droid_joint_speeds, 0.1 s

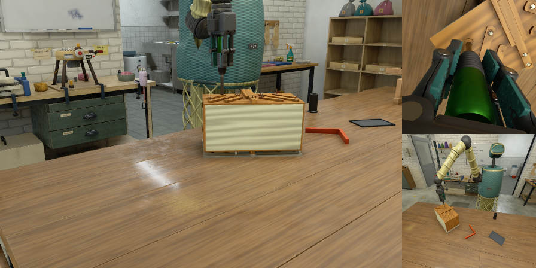R joints 149 7 -31 107 16 -45 39, 632 -525 287, -1 3 -100, 99 16 0, 29. Torso joints 627. Base. Camera 1552 -1230 387, -79 54 -29, 56 83 -1

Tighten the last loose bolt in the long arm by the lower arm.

[0.02, -0.01, -0.01, 0.00, -0.01, -0.03, 0.00, 0.99, 0.000, 0.000, 0.000, 0.00]
